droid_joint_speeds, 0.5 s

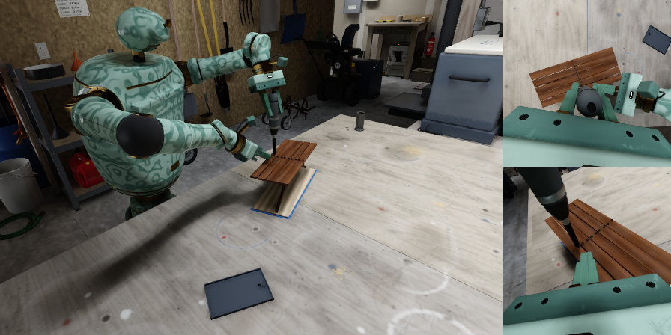R joints 108 32 -115 120 37 -42 -93, 522 11 148, 52 62 -58, 77 -64 1, 0. L joints 111 29 -79 102 118 -100 65, 543 53 291, 31 -26 -92, -64 -77 0, 31. Torso joints 243. Base. Camera 782 -847 601, -30 82 -48, 95 31 -6

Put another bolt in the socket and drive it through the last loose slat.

[0.00, 0.00, 0.00, 0.00, 0.00, 0.00, 0.00, 1.00, -0.01, 0.00, 0.00, 0.00, -0.01, 0.00, 0.00, 1.00, 0.000, 0.000, 0.000, 0.000]
